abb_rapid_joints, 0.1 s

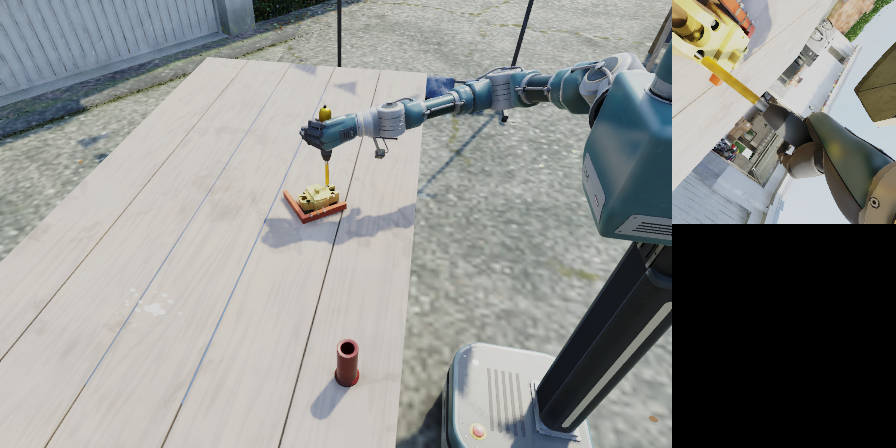R joints 42 56 -54 96 -14 -16 -13, 700 -257 953, 94 -35 -7, 34 93 -12, 0, tips 11 46 121, 17 52 124, 6 39 72, -10 40 71, -22 38 68. Torso joints 670. Base. Camera 422 677 1538, 15 -71 -69, -98 -20 -1
MoveAbsJ [41.6,56.3,-54.2,96.1,-13.5,-15.6,-13.3], vmax, fine, tool0;
g_MoveTo 0.0;
Set_thumb [11.3,46.4,121.5];
Set_index [17.0,52.3,124.1];
Set_middle [6.4,39.2,72.1];
Set_ring [-10.0,39.7,70.8];
Set_little [-22.5,37.8,68.4];
Set_torso [669.9];
Set_base [0.0,0.0,0.0];

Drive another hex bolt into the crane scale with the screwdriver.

MoveAbsJ [41.9,56.4,-54.6,96.0,-13.1,-15.7,-13.4], vmax, fine, tool0;
g_MoveTo 0.3;
Set_thumb [18.9,72.9,106.8];
Set_index [22.9,24.9,107.7];
Set_middle [6.7,39.6,68.7];
Set_ring [-10.4,40.1,66.8];
Set_little [-20.9,39.2,59.7];
Set_base [0.1,0.0,0.0];
